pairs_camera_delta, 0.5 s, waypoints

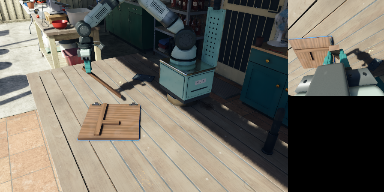R -308 -150 1286, 1 87 50, -11 -49 86, 25. Camera 729, 0 -87 -49

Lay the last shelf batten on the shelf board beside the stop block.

position x=+9 y=+112 z=-90 rotation rx=+6.7 ry=-19.5 rz=-29.0 grip=-25
